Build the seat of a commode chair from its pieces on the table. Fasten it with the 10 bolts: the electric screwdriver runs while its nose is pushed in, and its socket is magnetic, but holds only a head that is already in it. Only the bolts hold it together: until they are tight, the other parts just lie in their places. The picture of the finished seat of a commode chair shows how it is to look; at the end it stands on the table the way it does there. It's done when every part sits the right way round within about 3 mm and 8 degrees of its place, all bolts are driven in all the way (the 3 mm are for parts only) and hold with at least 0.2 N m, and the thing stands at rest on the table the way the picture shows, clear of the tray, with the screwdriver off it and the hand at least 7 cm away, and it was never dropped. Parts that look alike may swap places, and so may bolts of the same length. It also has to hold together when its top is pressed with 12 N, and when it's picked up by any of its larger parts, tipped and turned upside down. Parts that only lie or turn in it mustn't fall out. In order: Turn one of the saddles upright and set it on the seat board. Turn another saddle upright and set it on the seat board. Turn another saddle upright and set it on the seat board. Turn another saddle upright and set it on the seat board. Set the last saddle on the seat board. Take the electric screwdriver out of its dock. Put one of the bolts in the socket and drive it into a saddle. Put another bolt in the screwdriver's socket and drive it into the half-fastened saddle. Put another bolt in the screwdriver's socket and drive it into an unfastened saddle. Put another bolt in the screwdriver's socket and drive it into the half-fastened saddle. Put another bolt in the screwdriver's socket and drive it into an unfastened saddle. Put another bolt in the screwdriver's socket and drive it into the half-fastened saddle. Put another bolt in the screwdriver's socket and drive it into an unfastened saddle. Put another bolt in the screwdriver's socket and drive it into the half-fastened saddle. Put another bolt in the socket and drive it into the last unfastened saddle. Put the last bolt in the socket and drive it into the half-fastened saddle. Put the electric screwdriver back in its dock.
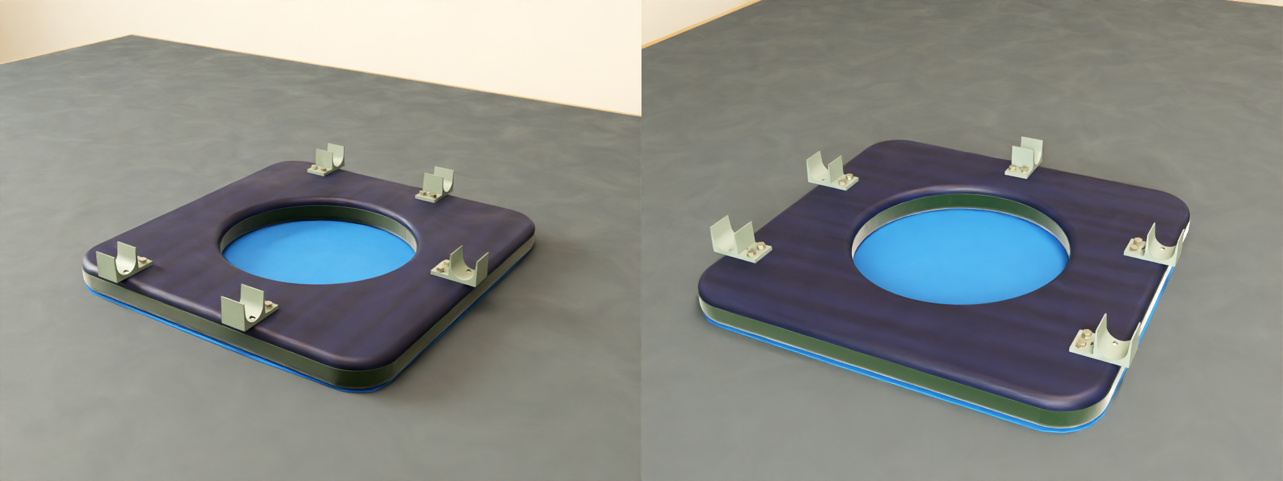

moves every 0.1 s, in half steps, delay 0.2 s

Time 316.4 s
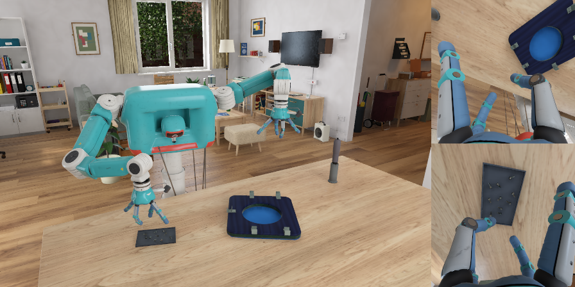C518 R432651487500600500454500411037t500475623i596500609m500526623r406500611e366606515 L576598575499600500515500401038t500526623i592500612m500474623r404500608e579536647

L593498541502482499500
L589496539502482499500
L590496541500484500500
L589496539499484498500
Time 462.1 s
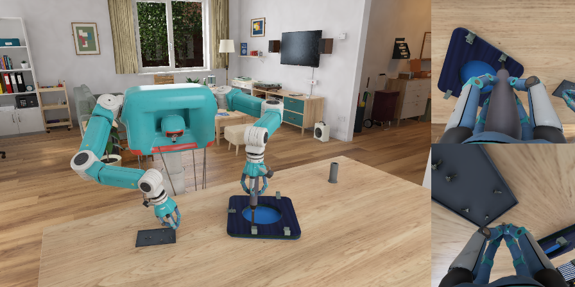C518 R459664494536593512592463509000t500496623i504500623m500506623r494500624e374610517 L532628493499600502470501405022t500517622i518500622m500482622r483500622e559569560

R526498508541576495500 L500506503t499470477i459497462m498543458r543497458
R526498508543576498500i470500474 Lt499470477i459497462m498543458r543497458
R528498507543574498500 Lt499470477i459497462m498543458r543497457
R526500508548572497500 Lt499470477i459497462m498543458r543497458
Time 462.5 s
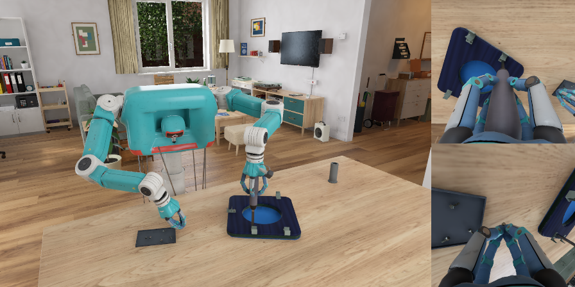C518 R465664496545588515581466453000t500496623i504500623m500506623r494500624e375614520 L532628493499600502470501405022t500517622i518500622m500482622r483500622e559569560

R526500511550572498500 L500506503t499470477i459497462m498543458r543497458
R527498510552570499500 Lt499470477i459497462m498543458r543497458
R527498510553566501500 L502506503t499470477i459497462m498543458r543497458
R524498509553564501500 Lt499470477i459497462m498543458r543497458
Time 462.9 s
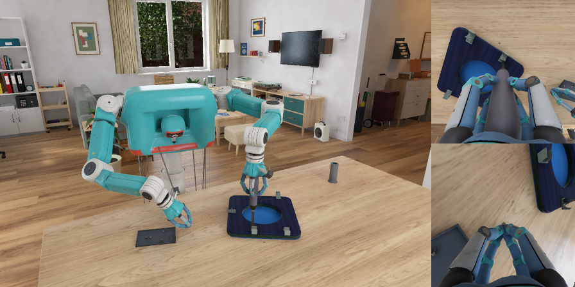C518 R471664497556581518541492409000t500496623i504500623m500506623r494500624e378620525 L532629493499600501470501405022t500517622i518500622m500482622r483500622e559569560

R522500509551558502500 Lt499470477i459497462m498543458r543497457
R520498507544548502500 L500508503t499470477i459497462m498543458r543497457
R516498505533536501500 Lt499470477i459497462m498543458r543497458
R507496502517518500500 Lt499470477i459497462m498543458r543497458
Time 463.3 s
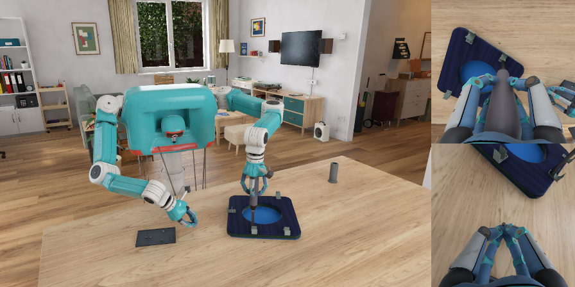C518 R476664499564574521497530405000t500496623i504500623m500506623r494500624e383625530 L532629493499600501470501405022t500517622i518500622m500482622r483500622e559570560

Lt499470477i459497462m498543458r543497458
Lt499470477i459497462m498543458r543497457
Lt499470477i459497462m498543458r543497457
Lt499470477i459497462m498543458r543497458
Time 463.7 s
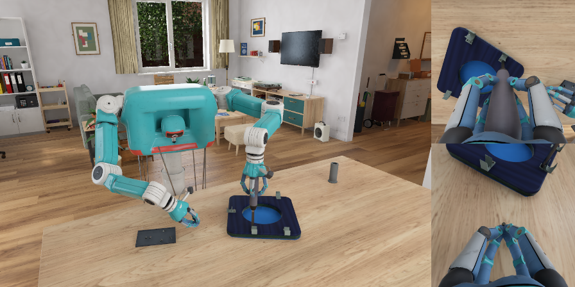C518 R478664500566572522486541410000t500496623i504500623m500506623r494500624e384626532 L532629493499600501470501405022t500517622i518500622m500482622r483500622e559570560

Lt499470477i459497462m498543458r543497458
L501508502i459497462m498543459r543497458
Li459497462m498543459r543497458
Li459497462m498543459r543497458
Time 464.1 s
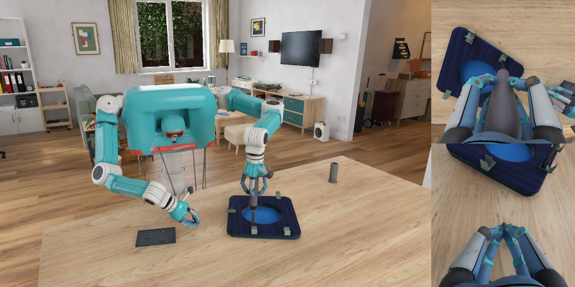C518 R478664500566572521486540410000t500496623i504500623m500506623r494500624e384626532 L532629493499600501470501405022t500517622i518500622m500482622r483500622e559570560

Li459497462m498543459r543497458
Lt499470477i459497462m498543458r543497457
Lt499470477i459497462m498543458r543497457
Li459497462m498543459r543497458
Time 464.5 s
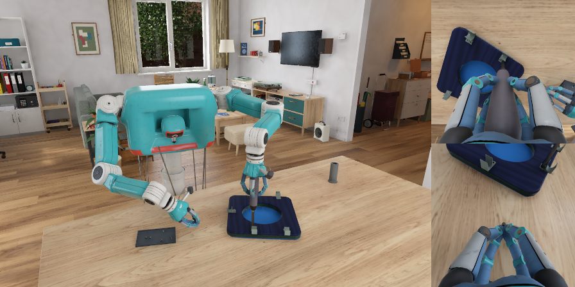C518 R478664500566572521486540410000t500496623i504500623m500506623r494500624e384626532 L532629493499600501470501405022t500517622i518500622m500482622r483500622e559570560

Lt499470477i459497462m498543459r543497458
Li459497462m498543459r543497458
Lt499470477i459497462m498543458r543497457
Lt499470477i459497462m498543458r543497457
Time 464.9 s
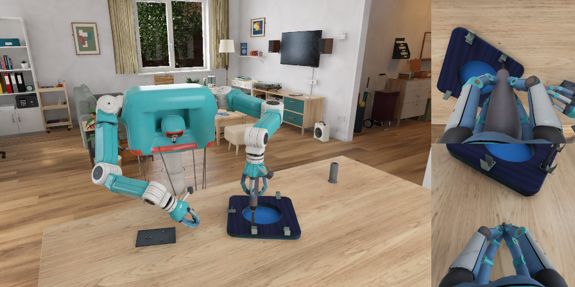C518 R478664500566572521486540410000t500496623i504500623m500506623r494500624e384626532 L532629493499600501470501405022t500517622i518500622m500482622r483500622e559570560

L500500503i459497462m498543459r543497458
L500478503t499470477i459497462m498543459r543497458
L496456505501492502500t499470477i459497462m498543458r543497458
L484440512499470508500i459497462m498543458r543497458
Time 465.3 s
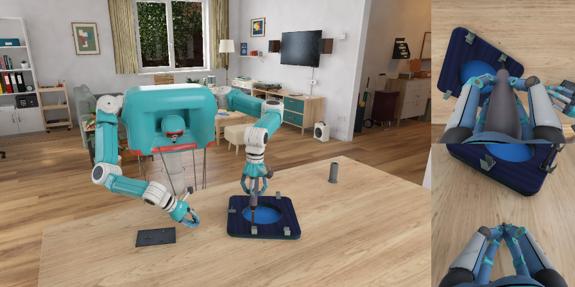C518 R478664500566572521486540410000t500496623i504500623m500506623r494500624e384626532 L532628493499600502470501405022t500517622i518500622m500482622r483500622e559570560

R500496503 L471440519496446515500t499470477i459497462m498543458r543497457
L467462522497432520500t499470477i459497462m498543458r543497457
L462482523501424524500t499470477i459497462m498543458r543497457
L459490525505422526500t499470477i459497462m498543458r543497458
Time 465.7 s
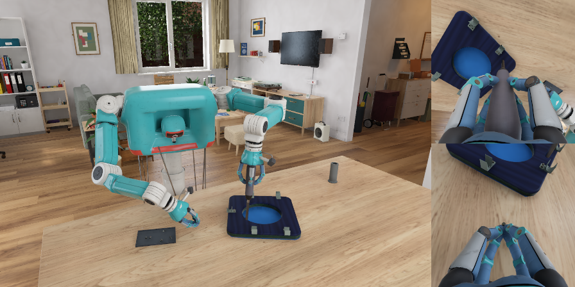C518 R478664500566572521486540410000t500496623i504500623m500506623r494500624e384626532 L528618496491600499498499400022t500517622i518500622m500482622r483500622e562566563

L460492527509424526500t499470477i459497462m498543458r543497458
L457494526510424527500t499470477i459497462m498543458r543497457
L459498525514424529500t499470477i459497462m498543458r543497457
L459500525518426531500t499470477i459497462m498543458r543497457e519512523
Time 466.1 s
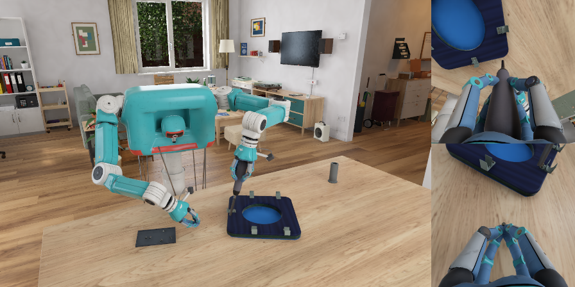C518 R478664500566572522486540410000t500496623i504500623m500506623r494500624e384626532 L519617501474596493553508416022t500517622i518500622m500482622r483500622e567568568

Re498496497 L456500525521428532500t499470477i459497462m498543458r543497458
L456504525523432531500i459497462m498543458r543497458
L460506520520442527500i459497462m498543458r543497458
L471514511516464518500i459497462m498543458r543497458
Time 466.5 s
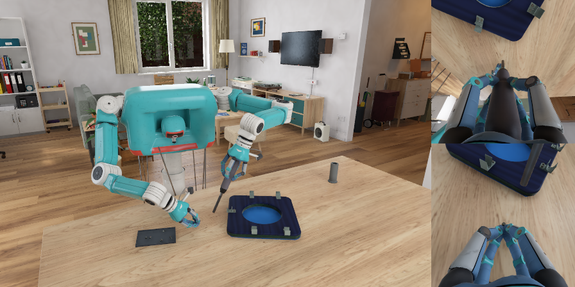C518 R478664499566572521486540410000t500496623i504500623m500506623r494500624e384626531 L509618506458590487585534459022t500517622i518500622m500482622r483500622e571571573

L480514503507482510500i459497462m498543458r543497458
L486512501i459497462m498543458r543497458
L491508502i459497462m498543458r543497458
Li459497462m498543458r543497458
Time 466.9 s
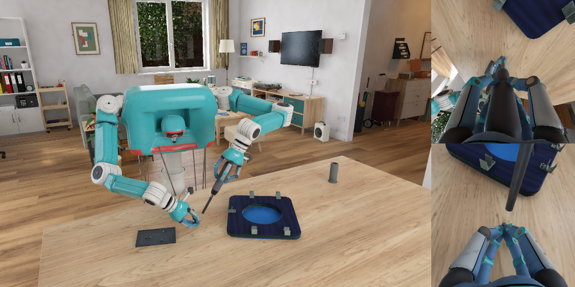C518 R478665499566572522486540410000t500496623i504500623m500506623r494500624e384625531 L503622508451586484587546484022t500517622i518500622m500482622r483500622e572575575

Li459497462m498543458r543497458
Li459497462m498543458r543497458
Li459497462m498543458r543497458
Li459497462m498543458r543497458
Li459497462m498543458r543497458
Li459497462m498543458r543497458
Lt499470477i459497462m498543458r543497458
Lt499470477i459497462m498543458r543497458
Lt499470477i459497462m498543458r543497458
Lt499470477i459497462m498543458r543497458
Lt499470477i459497462m498543458r543497458
Lt499470477i459497462m498543458r543497458
Lt499470477i459497462m498543458r543497458
Lt499470477i459497462m498543458r543497458
Lt499470477i459497462m498543458r543497458
Lt499470477i459497462m498543458r543497458
Lt499470477i459497462m498543458r543497458
Lt499470477i459497462m498543458r543497458
Lt499470477i459497462m498543458r543497458
Lt499470477i459497462m498543458r543497458
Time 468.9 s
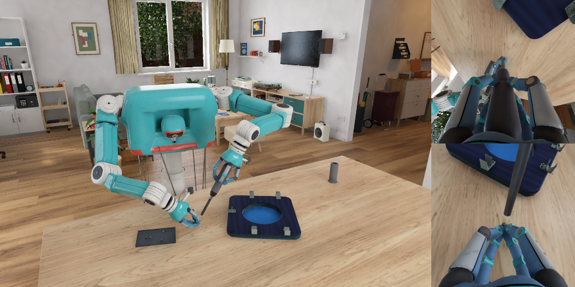C518 R478665499566572522486540410000t500496623i504500623m500506623r494500624e384625531 L503623507451586484587546483022t500517622i518500622m500482622r483500622e571576574

Lt499470477i459497462m498543458r543497458
Lt499470477i459497462m498543458r543497458
L500496503t499470477i459497462m498543458r543497458
L500500503t499470477i459497462m498543458r543497458
L498504501t499470477i459497462m498543458r543497458
L497510500t499470477i459497462m498543458r543497458
L496512501t499470477i459497462m498543458r543497458
L494512502t499470477i459497462m498543458r543497458
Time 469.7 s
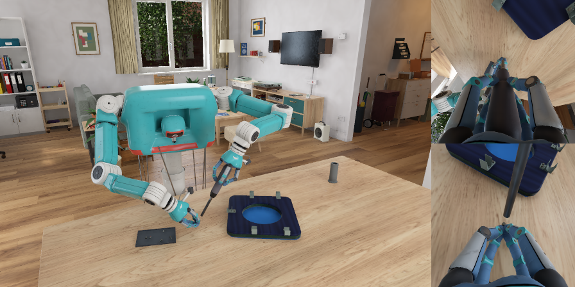C518 R478665500566572522486540410000t500496623i504500623m500506623r494500624e384625531 L502624507451586484587546483022t500517622i518500622m500482622r483500622e571576574

L493512500t499470477i459497462m498543458r543497458
R498494501 L493508500t499470477i459497462m498543458r543497458
L494504502500502500500t499470477i459497462m498543458r543497458
L498500501490516497500t499470477i459497462m498543458r543497458
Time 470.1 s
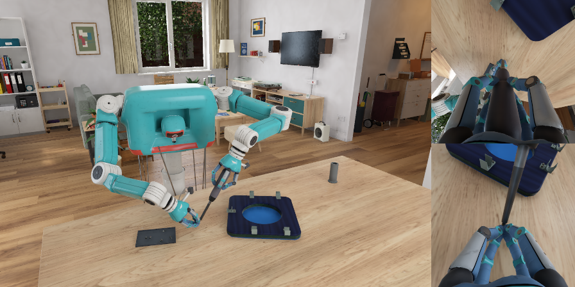C518 R478664499566572522486540410000t500496623i504500623m500506623r494500624e384625531 L501629507451586484587546483022t500517622i518500622m500482622r483500622e570579574

L501500502481534494500t499470477i459497462m498543458r543497458
L501500502476542495500t499470477i459497462m498543458r543497458
L501500504475544493500t499470477i459497461m498543458r543497457
L500498503475544493500t499470477i459497462m498543458r543497458
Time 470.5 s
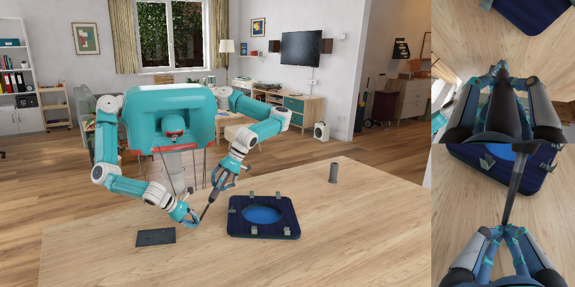C518 R478665499566572521486540410000t500496623i504500623m500506623r494500624e384625531 L501629507451586485584542464022t500517622i518500622m500482622r483500622e570579574

L500496500475544493500t499470477i459497462m498543458r543497458
L500498500475544493500t499470477i459497462m498543458r543497458
L503498500475544493500t499470477i459497462m498543458r543497458
L501498502476544495500t499470477i459497462m498543458r543497458
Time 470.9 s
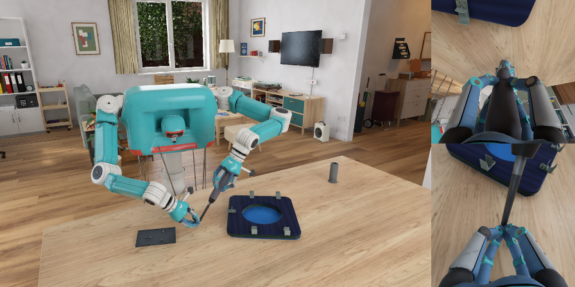C518 R478664499566572521486540410000t500496623i504500623m500506623r494500624e384625531 L501630507449585485564526428022t500517622i518500622m500482622r483500622e570581574

L498496501475544493500t499470477i459497462m498543458r543497458
L500496500475544493500t499470477i459497462m498543458r543497458
L502498499475542493500t499470477i459497462m498543458r543497458
L500498500475542493500t499470477i459497462m498543458r543497458
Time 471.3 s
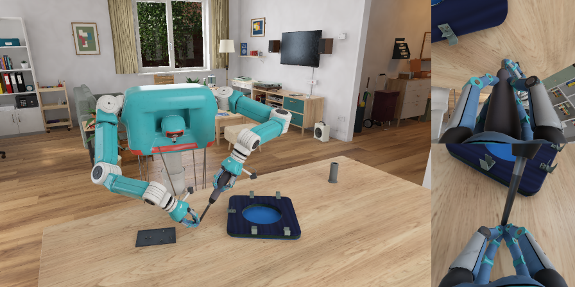C518 R478664499566572521486540410000t500496623i504500623m500506623r494500624e384625531 L502630506448584487537508408022t500517622i518500622m500482622r483500622e570582574

L498496501475544493500t499470477i459497461m498543458r543497457
L500496500475544493500t499470477i459497462m498543458r543497458
L500496497475544493500t499470477i459497462m498543458r543497458
L500496497476544495500t499470477i459497462m498543458r543497458
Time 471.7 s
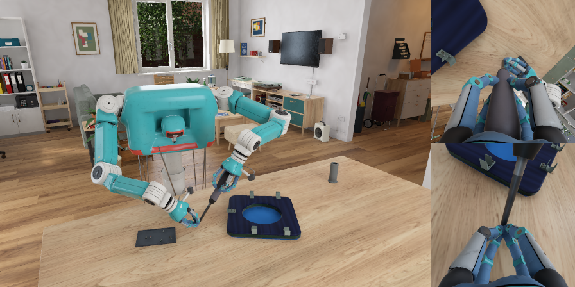C518 R478664499566572521486540410000t500496623i504500623m500506623r494500624e384625531 L502630506447584488509491401022t500517622i518500622m500482622r483500622e569583574

L500496500476542495500t499470477i459497461m498543458r543497457
L498496501485526496500t499470477i459497462m498543458r543497458
L497496502493510498500t499470477i459497462m498543458r543497458
Lt499470477i459497462m498543458r543497458
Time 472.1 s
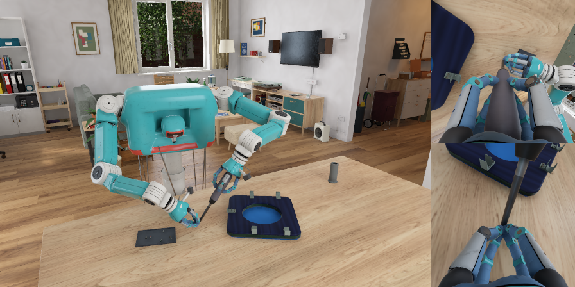C518 R478664499566572522486540410000t500496623i504500623m500506623r494500624e384625531 L502630505447584490478474406022t500517622i518500622m500482622r483500622e568584573

Lt499470477i459497461m498543458r543497457
L500496503t499470477i459497462m498543458r543497458
Lt499470477i459497462m498543458r543497458
Rt500519487i473500479m500472479r529500478 Lt499470477i459497462m498543458r543497458
Rt500515490i478500484m500477484r524500483 Lt499470477i459497462m498543458r543497458
Rt500513492i482500488m500481488r520500487 Lt499470477i459497462m498543458r543497458
R500496503t500511494i485500491m500484490r517500490 Lt499470477i459497462m498543458r543497458
R497498502t500509495i487500492m500486492r515500491 Lt499470477i459497462m498543458r543497458
R493506500t500508496i488500493m500487493r514500492 Lt499470477i459497461m498543458r543497457
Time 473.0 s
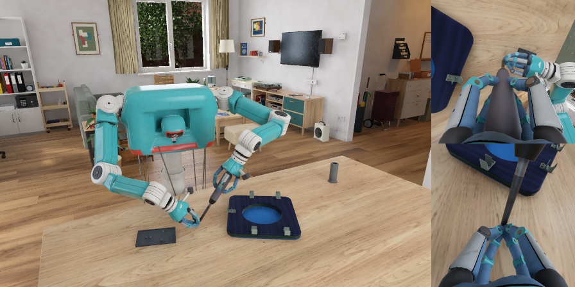C518 R478664499566572521486540410000t500495623i505500623m500507624r494500624e384625531 L502630506447584489476473407022t500517622i518500622m500482622r483500622e568584573

R486510498i489500494m500488494r513500493 Lt499470477i459497461m498543458r543497457
R476506495t500507496i490500494m500489494r512500493 Lt499470477i459497461m498543458r543497457
R472498493t500507496r512500494 Lt499470477i459497461m498543458r543497457
R475492493i491500495m500489494r511500494 Lt499470477i459497461m498543458r543497457
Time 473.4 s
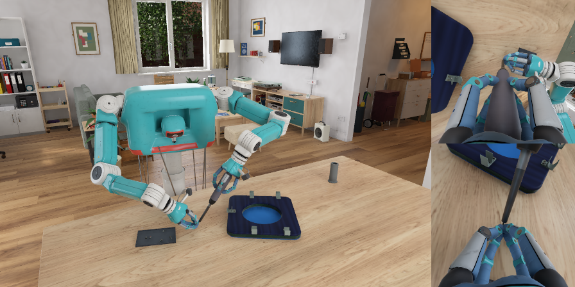C518 R475666499566572522486540410000t500495624i505500624m500507624r493500624e382626532 L502631506447584489476473407022t500517622i518500622m500482622r483500622e568584573

R483492497 Lt499470477i459497461m498543458r543497457
R490494500m500490495 Lt499470477i459497461m498543458r543497457
Rt500506497 Lt499470477i459497461m498543458r543497457
Rr511500494 Lt499470477i459497461m498543458r543497457
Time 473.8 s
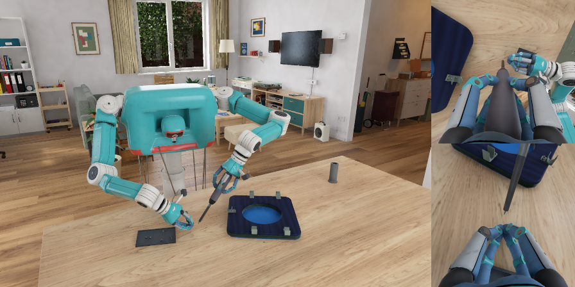C518 R471666498566572522486540410000t500495624i505500624m500507624r493500625e379626532 L502631506447584489476473407022t500517622i518500622m500482622r483500622e568584573

Lt499470477i459497461m498543458r543497457
Lt499470477i459497461m498543458r543497457
Lt499470477i459497461m498543458r543497457
Lt499470477i459497461m498543458r543497457
Lt499470477i459497461m498543458r543497457
Lt499470477i459497461m498543458r543497457
Lt499470477i459497461m498543458r543497457
Lt499470477i459497461m498543458r543497457
Lt499470477i459497461m498543458r543497457
Lt499470477i459497461m498543458r543497457
Lt499470477i459497461m498543458r543497457
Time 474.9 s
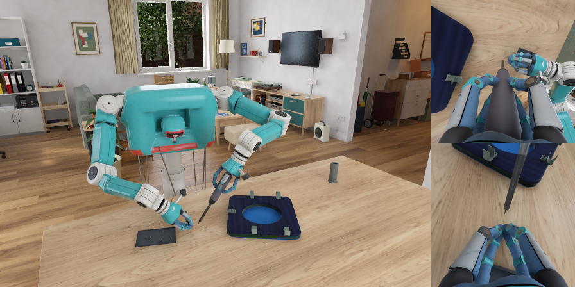C518 R471666498566572522486540410000t500495624i505500624m500507624r493500625e379626532 L502631506447584489476473407022t500517622i518500622m500482622r483500622e568584573

Lt499470477i459497461m498543458r543497457
Lt499470477i459497461m498543458r543497457
Lt499470477i459497461m498543458r543497457
Lt499470477i459497461m498543458r543497457
Lt499470477i459497461m498543458r543497457
Lt499470477i459497461m498543458r543497457
Lt499470477i459497461m498543458r543497457
Lt499470477i459497461m498543458r543497457
Lt499470477i459497461m498543458r543497457
Lt499470477i459497461m498543458r543497457
Lt499470477i459497461m498543458r543497457
Lt499470477i459497461m498543458r543497457
Lt499470477i459497461m498543458r543497457
Li459497461m498543458r543497457
Li459497461m498543458r543497457
Li459497461m498543458r543497457
Li459497461m498543458r543497457
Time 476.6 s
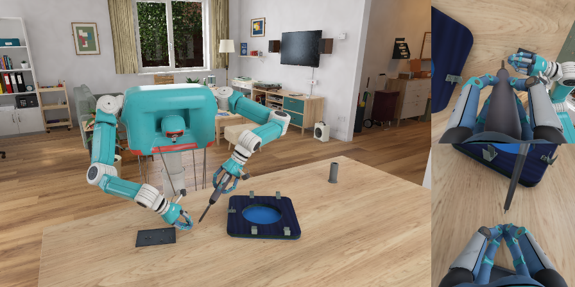C518 R471666498566572522486540410000t500495624i505500624m500507624r493500625e379626532 L502631506447584489476473407022t500517622i518500622m500482622r483500622e568584573

Li459497461m498543458r543497458
Li459497461m498543458r543497458
Li459497461m498543458r543497457
Li459497461m498543458r543497457
Li459497461m498543458r543497457
Li459497461m498543458r543497458
Li459497461m498543458r543497458
R498494501 Li459497461m498543458r543497458
R487482500497498500500t500504497i494500496m500493495r508500495 L509484516502500496500i459497461m498543458r543497457
R474470495492492499500t500498498i501500498m500500497r501500497 L519472533503500490500i459497461m498543458r543497457
R469470495476472498500t500493499i507500499m500505498r495500498 L530458547502500486500i459497461m498543458r543497457
R473482500458452496500t500492500i508500500m500506500r494500499 L537452557505500484500i459497461m498543458r543497458
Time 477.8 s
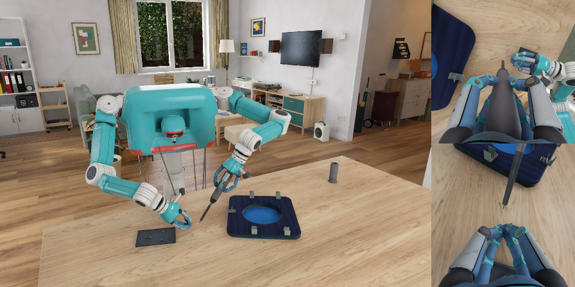C518 R469663497566572521487539409000t500494624i506500624m500508624r493500624e378626532 L503629508449586490475475406022t500517622i518500622m500482622r483500622e569583574

R477490502449440495500 L545456564506500481500i459497461m498543458r543497457
R479494505449436495500 L547464570505500479500i459497461m498543458r543497457
R482494506451434494500 L548472572506500478500i459497461m498543458r543497458
R484496505451432494500 L551478572507500475500i459497461m498543458r543497458
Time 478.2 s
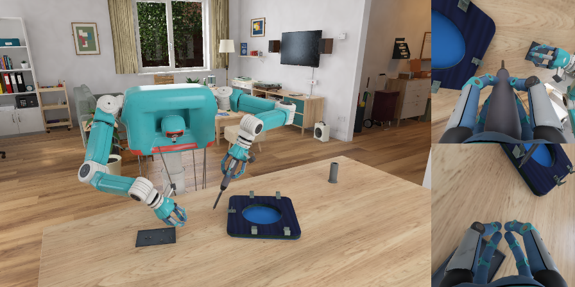C518 R463661497560577521524508403013t500487623i513500623m500513623r487500623e372623528 L512621520461592493473481406022t500517622i518500622m500482622r483500622e576574581

R485496506452432493500 L549482573505500476500i459497461m498543458r543497458
R484498505454432494500 L550486575506500478500i459497461m498543458r543497458
R484498505456430495500 L549488576508500477500i459497462m498543458r543497458
R484498505456428495500 L546490576508500477500i459497461m498543458r543497458
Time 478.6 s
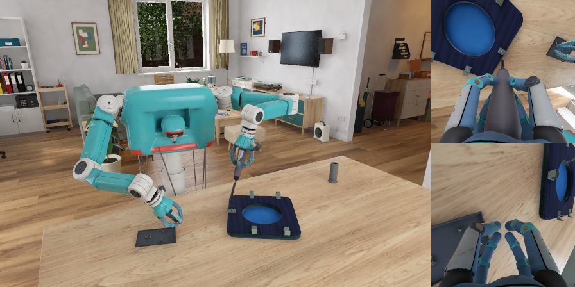C518 R459661498552583521572471437014t500486623i514500623m500514623r487500623e369618524 L525617538480598497470491405022t500517622i518500622m500482622r483500622e584564595

R485500506459428495500 L539494566505498479500i459497462m498543458r543497458
R484498505461426494500 L534496552503498483500i459497462m498543458r543497458
R485498506464426495500 L523500535503500490500i459497462m498543458r543497458
R486500505465426493500 L514506522502500493500i459497462m498543458r543497458
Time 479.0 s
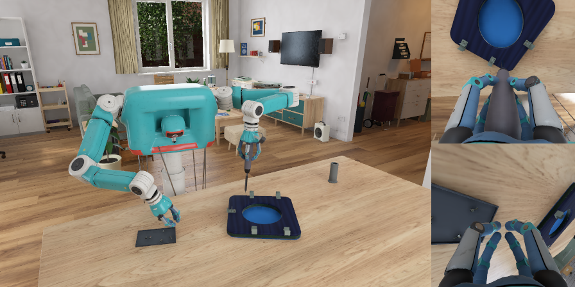C518 R456662499544587521590457487014t500486623i514500623m500514623r487500623e368615521 L534617551495600500470499405022t500517622i518500622m500482622r483500622e586560603

R486500505468424494500 L507508512502500496500i459497462m498543458r543497458
R485498506468422494500 L500508507i459497462m498543458r543497458
R484498505469422495500 L500504503i459497462m498543458r543497458
R484500505472422496500 Li459497462m498543458r543497458
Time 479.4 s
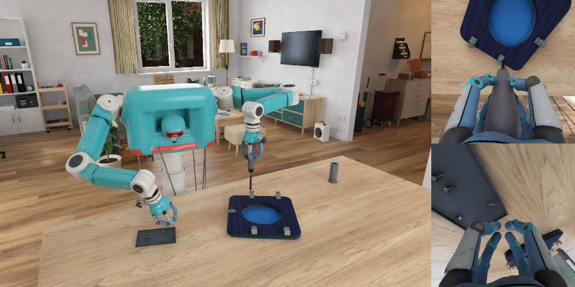C518 R452662500535591521572459556014t500486623i514500623m500514623r487500623e367610517 L537619556499600502470501405022t500517622i518500622m500482622r483500622e587559608

R486500505474424495500 Li459497462m498543458r543497458
R486500505478428494500 Li459497462m498543458r543497458
R488498504482440496500 Li459497462m498543458r543497458
R491498504486452498500 Li459497462m498543458r543497458
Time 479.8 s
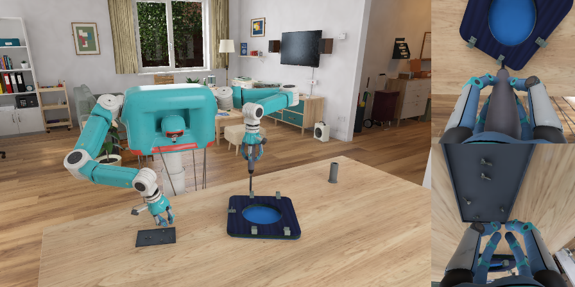C518 R449663501527594521533471590014t500486623i514500623m500514623r487500623e367607515 L537620556499600502470502405022t500517622i518500622m500482622r483500622e587559608

R495496504492470499500 Li459497462m498543458r543497458
Li459497462m498543458r543497458
R498496501500498500500 Li459497462m498543458r543497458
Li459497462m498543458r543497458
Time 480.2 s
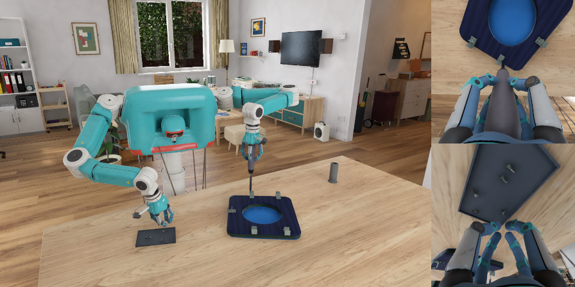C518 R447663501523595521504478597014t500486623i514500623m500514623r487500623e367605514 L537620556499600502470502405022t500517622i518500622m500482622r483500622e587559608

Li459497462m498543458r543497458
Li459497462m498543458r543497458
Li459497462m498543458r543497458
Li459497462m498543458r543497458
Li459497462m498543458r543497458
Li459497462m498543458r543497458
Li459497462m498543458r543497458
Li459497462m498543458r543497458
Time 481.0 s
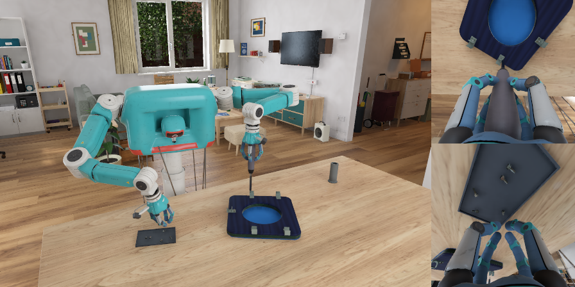C518 R447663501523595521504478597014t500486623i514500623m500514623r487500623e367605514 L537620556499600502470501405022t500517622i518500622m500482622r483500622e587559607

Li459497462m498543458r543497458
Li459497462m498543458r543497458
Li459497462m498543458r543497458
Li459497462m498543458r543497458
Li459497462m498543458r543497458
Li459497462m498543458r543497458
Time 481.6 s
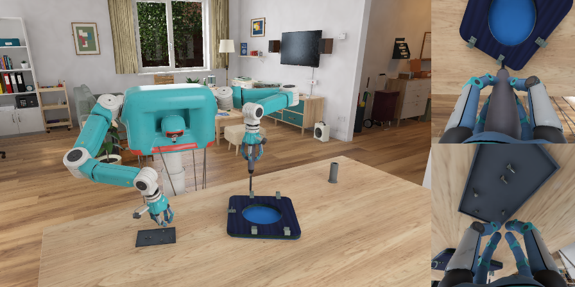C518 R447663501523595521504478597014t500486623i514500623m500514623r487500623e367605514 L537620556499600502470502405022t500517622i518500622m500482622r483500622e587559608

Li459497462m498543458r543497458
Li459497462m498543458r543497458
Li459497462m498543458r543497458
Li459497462m498543458r543497458
Li459497462m498543458r543497458
Li459497462m498543458r543497458
Li459497462m498543458r543497458
Li459497462m498543458r543497458
Li459497462m498543458r543497458
